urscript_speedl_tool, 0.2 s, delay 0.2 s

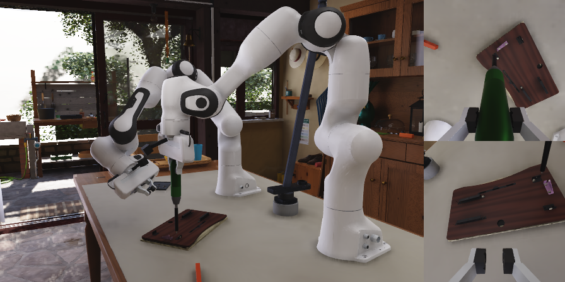R -232 359 1296, 77 56 -29, -50 27 -82, 18. L -116 240 1111, -3 100 -2, -49 0 87, 33. Camera 487, 0 14 99, 100 1 0

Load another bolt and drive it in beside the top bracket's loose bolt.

speedl(in_tool([-0.158, -0.148, -0.056, -0.16, -0.37, 0.41]), a=5) # right
rq_move(199) # right
speedl(in_tool([0.002, 0.001, 0.000, 0.00, 0.00, 0.00]), a=5) # left
rq_move(255) # left
